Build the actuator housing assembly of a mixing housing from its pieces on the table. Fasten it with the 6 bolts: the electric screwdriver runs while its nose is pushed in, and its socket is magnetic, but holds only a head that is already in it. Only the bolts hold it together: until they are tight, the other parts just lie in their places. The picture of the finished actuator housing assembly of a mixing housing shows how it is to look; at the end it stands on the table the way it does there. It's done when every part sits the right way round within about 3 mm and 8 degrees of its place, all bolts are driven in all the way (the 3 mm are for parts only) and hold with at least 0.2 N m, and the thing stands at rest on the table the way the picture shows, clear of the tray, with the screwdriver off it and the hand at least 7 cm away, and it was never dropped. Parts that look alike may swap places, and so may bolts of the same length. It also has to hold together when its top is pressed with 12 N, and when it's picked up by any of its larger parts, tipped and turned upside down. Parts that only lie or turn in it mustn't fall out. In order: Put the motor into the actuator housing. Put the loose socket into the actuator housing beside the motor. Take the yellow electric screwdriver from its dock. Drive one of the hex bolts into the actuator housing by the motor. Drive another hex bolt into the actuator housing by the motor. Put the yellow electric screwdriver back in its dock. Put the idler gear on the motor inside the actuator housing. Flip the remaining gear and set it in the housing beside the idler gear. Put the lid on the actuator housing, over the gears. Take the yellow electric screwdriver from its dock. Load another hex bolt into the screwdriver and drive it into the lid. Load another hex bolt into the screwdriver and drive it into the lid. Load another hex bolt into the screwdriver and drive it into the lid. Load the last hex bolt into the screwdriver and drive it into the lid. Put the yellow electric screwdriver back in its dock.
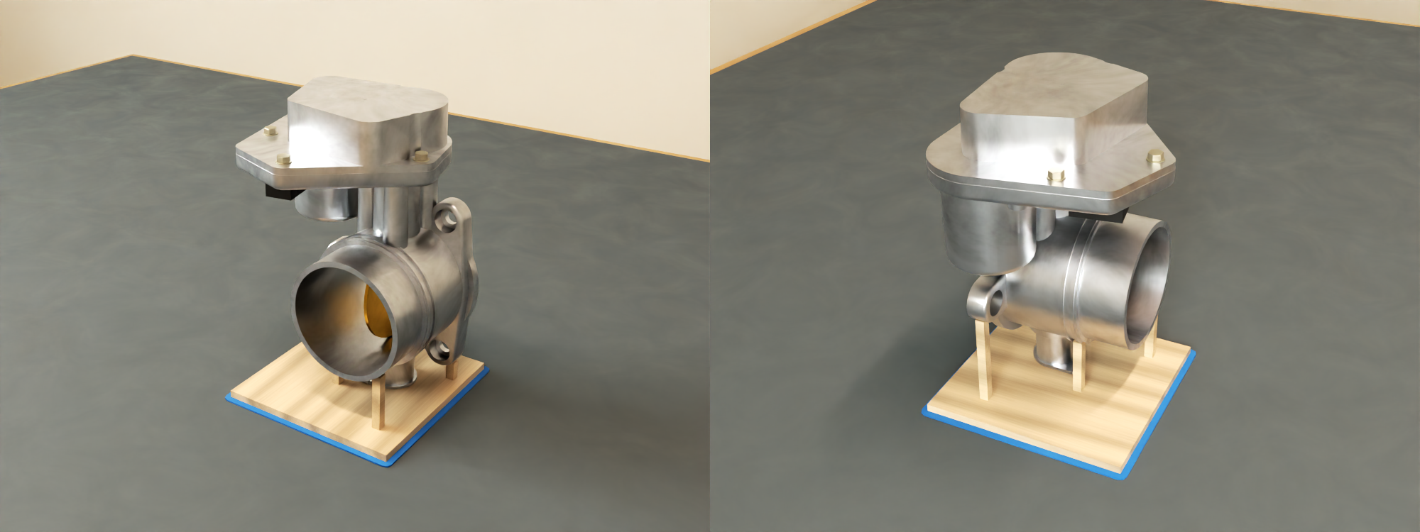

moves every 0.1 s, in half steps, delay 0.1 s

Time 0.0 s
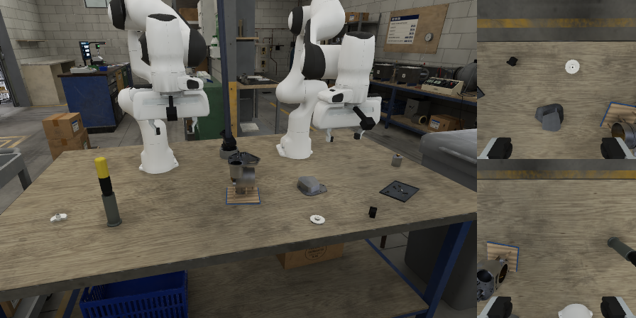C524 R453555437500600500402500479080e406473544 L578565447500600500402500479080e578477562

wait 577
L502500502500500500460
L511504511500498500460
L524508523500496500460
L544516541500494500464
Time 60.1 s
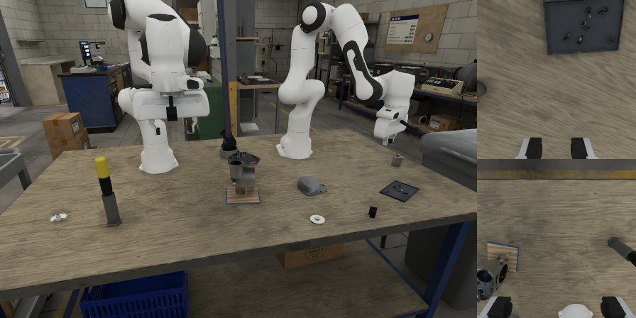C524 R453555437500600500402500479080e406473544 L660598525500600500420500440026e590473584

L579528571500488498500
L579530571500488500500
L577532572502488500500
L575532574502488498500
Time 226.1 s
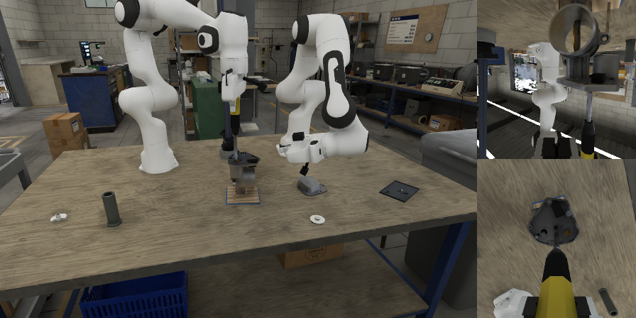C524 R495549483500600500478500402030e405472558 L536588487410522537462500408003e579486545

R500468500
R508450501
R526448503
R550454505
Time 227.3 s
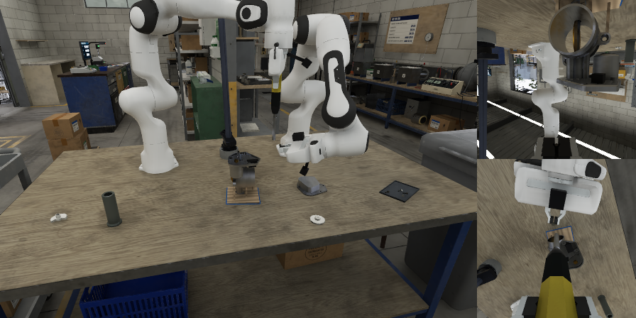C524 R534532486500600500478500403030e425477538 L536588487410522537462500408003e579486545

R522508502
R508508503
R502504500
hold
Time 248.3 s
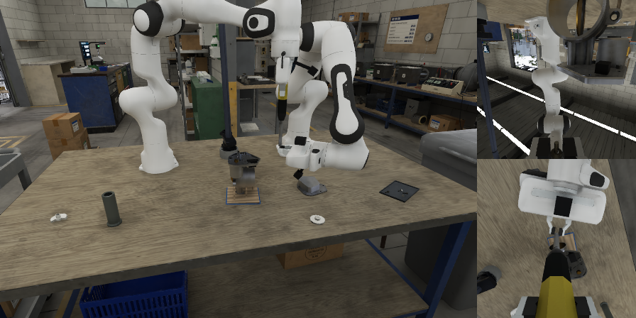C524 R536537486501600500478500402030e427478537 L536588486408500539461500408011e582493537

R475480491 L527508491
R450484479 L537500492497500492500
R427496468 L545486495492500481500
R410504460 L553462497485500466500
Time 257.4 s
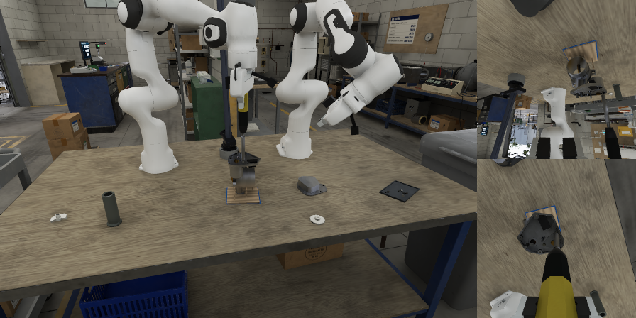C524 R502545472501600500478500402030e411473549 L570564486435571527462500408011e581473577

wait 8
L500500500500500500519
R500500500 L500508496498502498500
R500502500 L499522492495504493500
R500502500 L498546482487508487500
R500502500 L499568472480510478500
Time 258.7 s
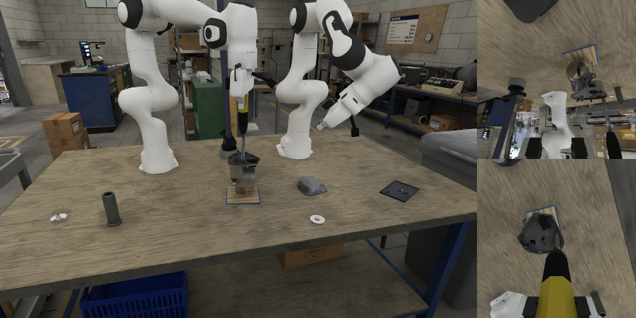C524 R502545472501600500478500402030e411473549 L570567485438574527460499409030e581473576

R500508500 L498586466477514471500
R500516500 L500594464475518469500
R498514500 L502602464475520467500
R498510500 L504602462473518465500
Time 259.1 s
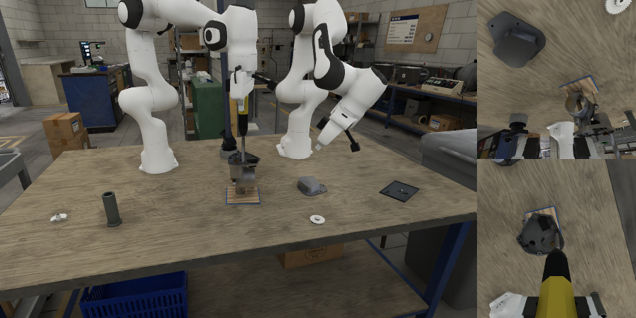C524 R502547472501600500478500402030e411473549 L570586478456588520448493415030e579475569

L504602462475520465500
L504602464478520463500
L502600466478520463500
L500592466479520466500
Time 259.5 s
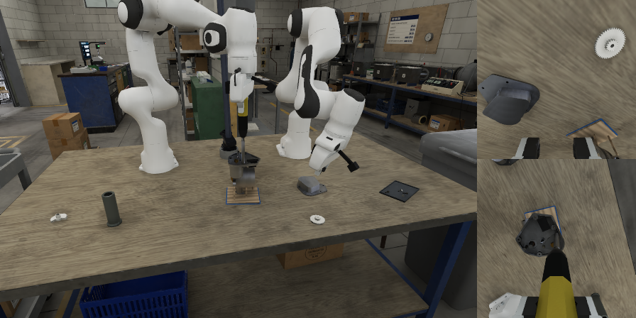C524 R502548472501600500478500402030e411473549 L571610469485598508433495426030e575481553

L499574472485516472500
L498550480488510481500
L499526486491506489500
L501510494
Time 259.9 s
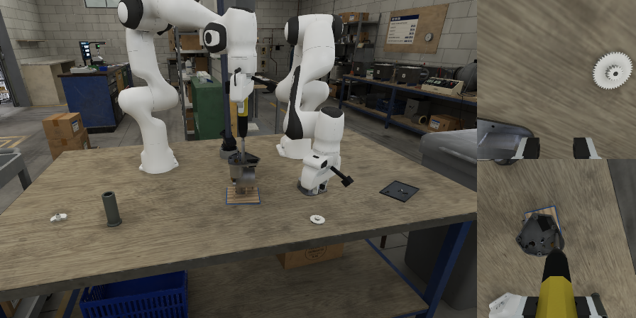C524 R502548472501600500478500402030e411473549 L570621464499600500426500433030e571487544

hold
L500500500
hold
hold
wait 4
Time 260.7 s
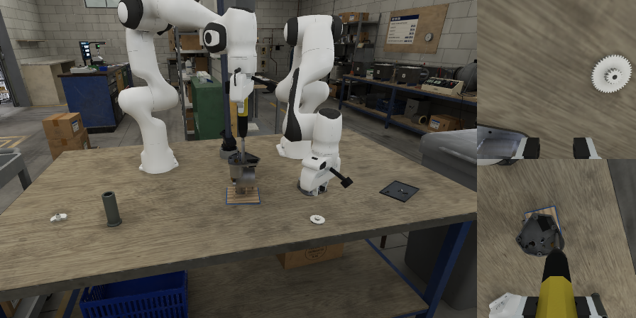C524 R502548472501600500478500402030e411473549 L570621464500600500426500433030e571487544

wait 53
L498500498500498500500
R500502500 L493496491500492500500
R500506500 L486492482500480500500
R500508500 L473486467500464500500
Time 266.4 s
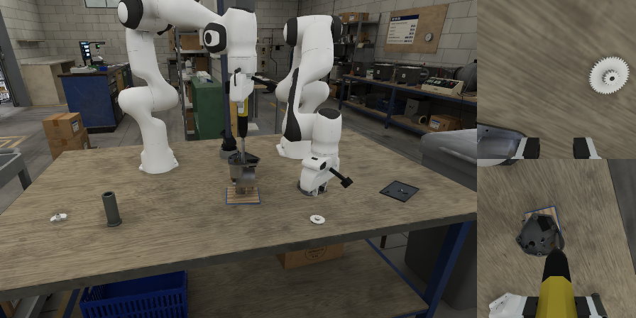C524 R502548472501600500478500402030e411473549 L569621462500600499431499427030e570488544

R500512500 L464486458502452500500
R500512502 L457490449500444500500
L457500449500442498500e460526478
L455508451500444500500
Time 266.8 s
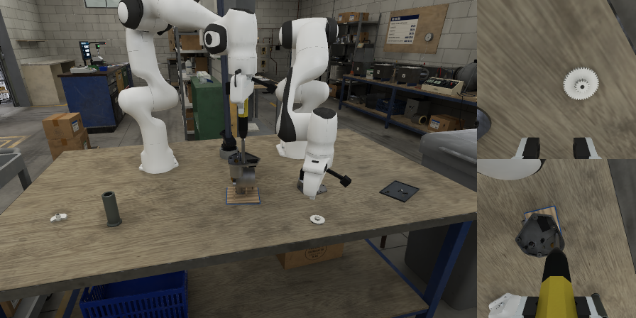C524 R502549473501600500478500402030e412473549 L560619452500600500465500406030e564491540

R498510500 L460512456500450500500
L473512465500462500500
R500510500 L482508478498476500500
L493504489498490500500
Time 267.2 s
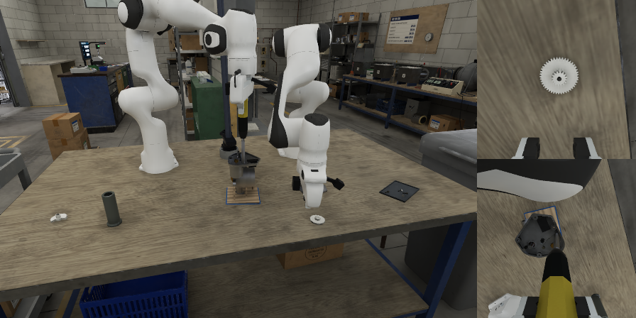C524 R502549472501600500478500402030e412473548 L554621445500600501495501400030e559497536

hold
R498512502
R498510502 L500500500
hold
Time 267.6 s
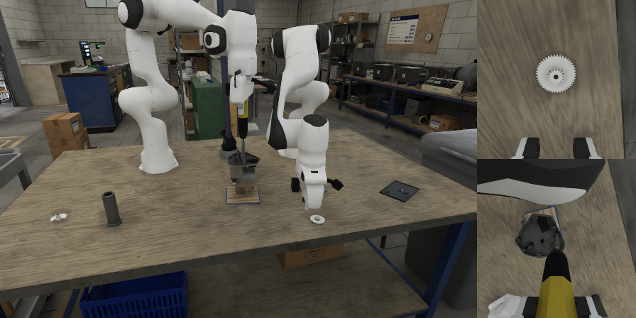C524 R502549472501600500478500402030e412473549 L554621444500600500495500400030e558497536

R500510500
hold
R500512500
hold
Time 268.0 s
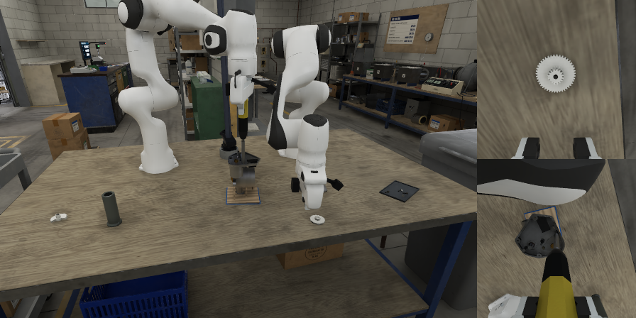C524 R502550472501600500478500402030e412473548 L554621444500600500495500400030e558497536

hold
hold
hold
hold
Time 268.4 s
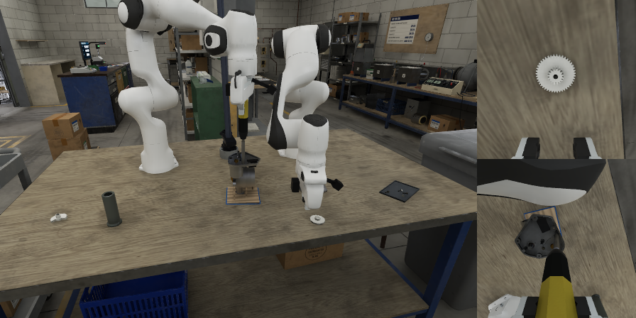C524 R502550472501600500478500402030e412473548 L554621444500600500495500400030e558497536

hold
hold
R498508500
hold
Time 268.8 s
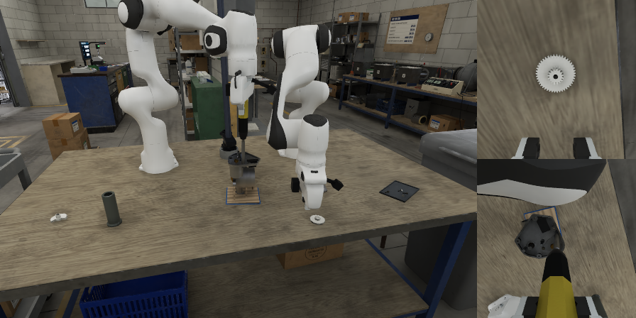C524 R502550472501600500478500402030e412473548 L554621444500600500495500400030e558497536

hold
hold
hold
hold
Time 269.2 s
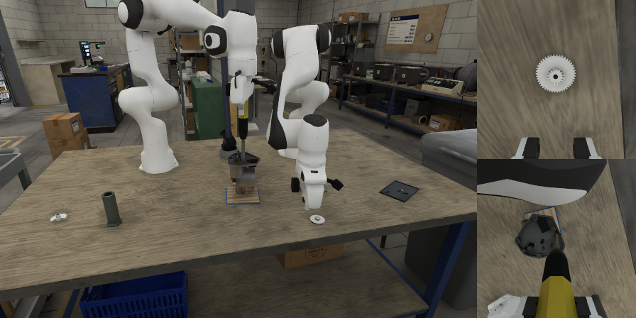C524 R502550472501600500479500402030e412473548 L554621444500600500495500400030e558497536

hold
hold
hold
hold
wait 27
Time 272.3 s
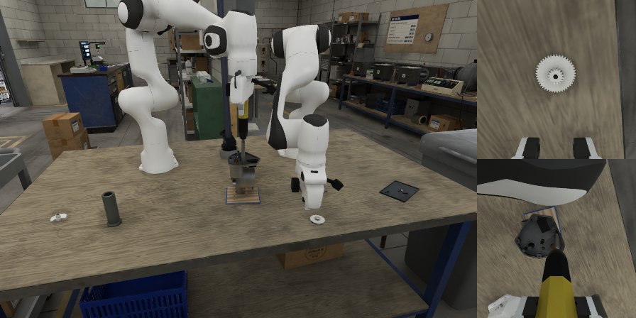C524 R502550472501600500478500402030e412473548 L554621444500600500495500400030e558497536

hold
hold
hold
hold
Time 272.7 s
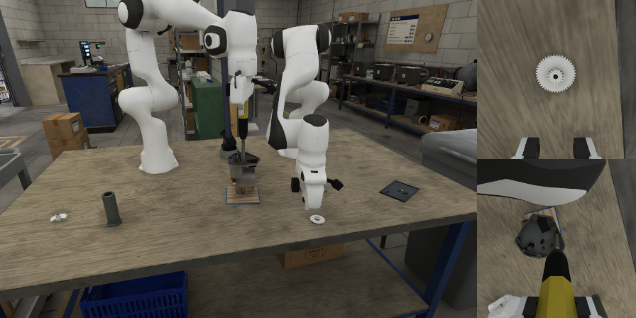C524 R502550472501600500478500402030e412473548 L554621444500600500495500400030e558497536

hold
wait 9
R498504502 L506498503500508500500
R498500502 L513494507500518500500
R498492502 L525490515500534500500
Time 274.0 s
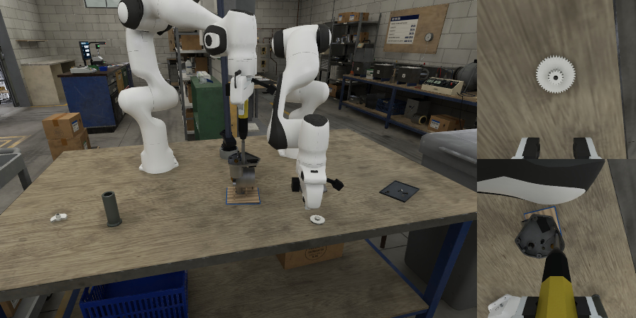C524 R502550472501600500478500402030e412473548 L555621445500600500491500400030e559497536

R498484500 L532488519500548500500
R496466500 L540488522500558500500
R492450497 L544492525500562500500
R475448493 L546494525500562500500
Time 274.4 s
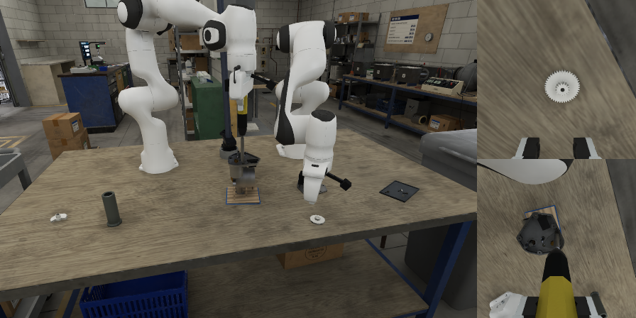C524 R501543472501600500478500402030e410472550 L563618450500600500449500414030e565492539

R451452487 L548496525500562500500
R428460480 L545502527502564500500
R412470477 L545506527502562500500
R402478474 L542510524500560500500
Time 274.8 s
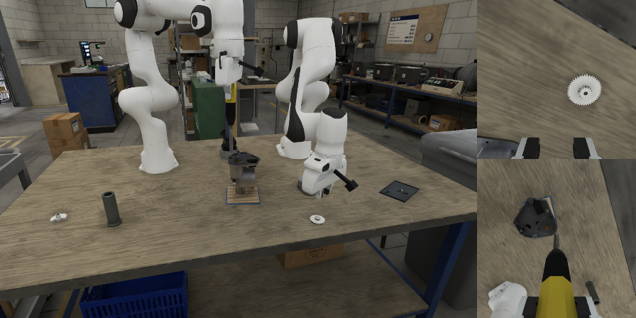C524 R487535469501600500478500402030e405472556 L573619455500600500415500447030e572489541

R398484473 L540512520500556500500
R396488473 L531512515500542500500
R398492473 L521510510500526500500
R398496473 L509506507500512500500
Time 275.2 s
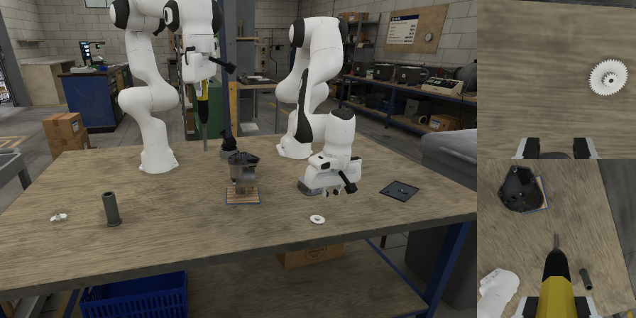C524 R468533464501600500478500402030e400472562 L579621458500600500403500476030e576489541

R398502473 L502502502500504500500
R398506473
R398510471
R399516469
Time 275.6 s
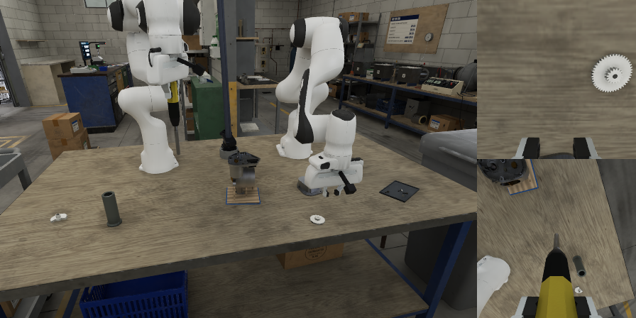C524 R443535457501600500478500402030e395473567 L579621459500600500402500479030e577489541

R401520470
R402526472
R402530474
R404538476
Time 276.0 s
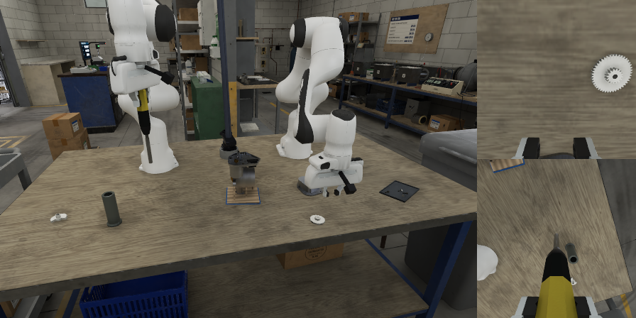C524 R422540451501600500478500402030e393473568 L579621459500600500402500479030e577489541

R406542476
R410544477
R412544477
R422544480
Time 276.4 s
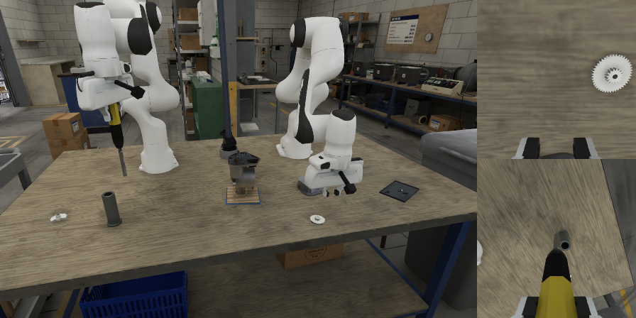C524 R402550446501600500478500402030e393473564 L579621459500600500402500479030e577489541

R435542483
R457534488
R477526492
R492512497
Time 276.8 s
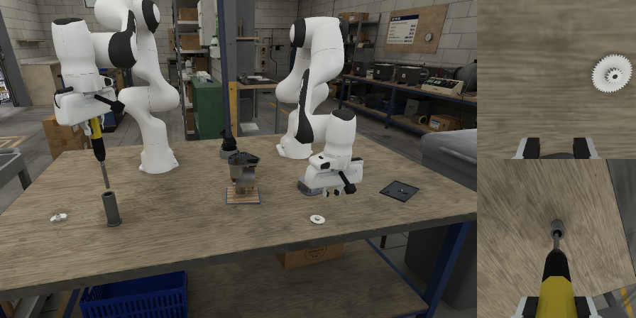C524 R392558444501600500478500402030e393472559 L579621459500600500402500479030e577489541

hold
R500498500
hold
hold
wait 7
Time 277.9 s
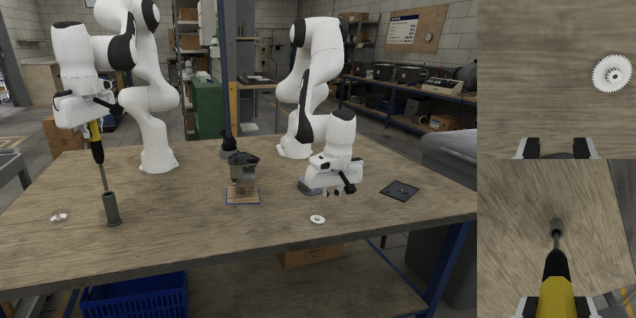C524 R392558444501600500478500402030e393472559 L579621459500600500402500479030e577489541

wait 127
R500506500 L493500493
R500516500 L482498482500498500500
R500538500 L462498462500496500500
R500556500 L443496444500494500500
R500574500 L441506444
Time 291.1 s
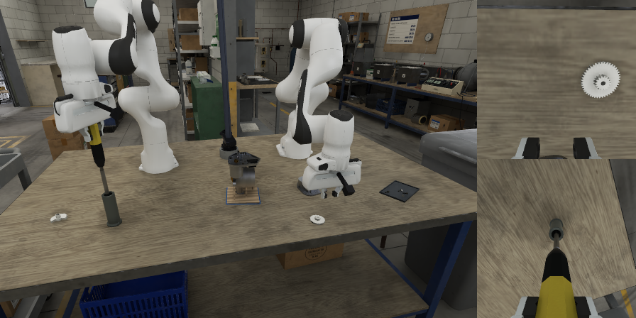C524 R392564444501600500478500402030e393472556 L574621453500600500403500477030e574492538

R502582500 L453516451500496500500
R502582500 L471524469
R500574502 L485522486
R498554502 L498514496
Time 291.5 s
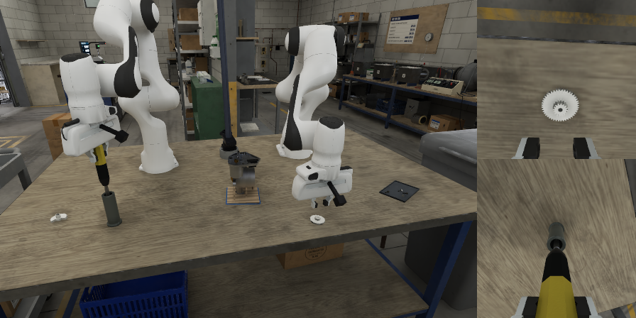C524 R392580444501600500478500402030e395472549 L565624445500600501403500474030e571497533

R500532500 L500506500500500500500
R500514498 L500500500
R500508500
hold
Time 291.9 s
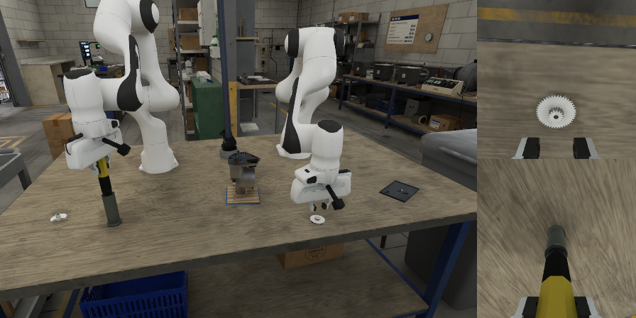C524 R392588444501600500478500402030e396473543 L565625444500600500403500474030e571498532

R500500500
hold
hold
hold
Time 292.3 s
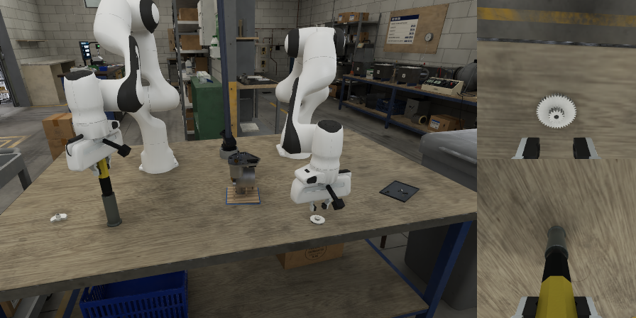C524 R392589444501600500478500402030e396473543 L565625444500600500403500474030e571498532

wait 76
R498500500500500502516 L500504500
L500512500
L500520500
L502528500
